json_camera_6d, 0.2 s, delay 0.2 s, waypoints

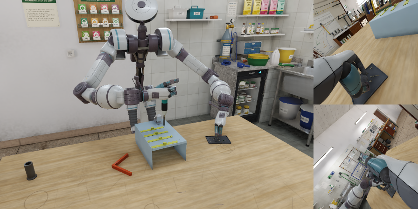R 93 -97 1231, 62 -29 73, 79 24 -57, 0, tips 86 117 98, 32 55 88, 7 55 89. L 401 210 1415, -6 94 33, 29 -30 91, 0, tips 24 -45 133, 27 -71 136, 8 -54 93. Base. Camera 752, -1 -93 -37
{"right": {"position": [0.093, -0.097, 1.231], "rotation": [0.011, -0.929, -0.371, 0.786, 0.238, -0.571], "gripper": 0.000, "thumb": [0.086, 0.117, 0.098], "index": [0.032, 0.055, 0.088], "middle": [0.007, 0.055, 0.089]}, "left": {"position": [0.401, 0.210, 1.415], "rotation": [-0.956, -0.151, 0.250, 0.286, -0.303, 0.909], "gripper": 0.000, "thumb": [0.024, -0.045, 0.133], "index": [0.027, -0.071, 0.136], "middle": [0.008, -0.054, 0.093]}, "base": [0.000, 0.000, 0.000]}

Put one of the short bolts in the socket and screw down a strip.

{"right": {"position": [0.091, -0.081, 1.236], "rotation": [0.014, -0.929, -0.369, 0.788, 0.237, -0.568], "gripper": 0.000, "thumb": [0.083, 0.118, 0.098], "index": [0.033, 0.056, 0.082], "middle": [0.008, 0.056, 0.082]}, "left": {"position": [0.404, 0.223, 1.422], "rotation": [-0.955, -0.121, 0.271, 0.296, -0.306, 0.905], "gripper": 0.000, "thumb": [0.024, -0.045, 0.134], "index": [0.027, -0.072, 0.135], "middle": [0.008, -0.055, 0.092]}, "base": [0.000, 0.000, 0.000]}
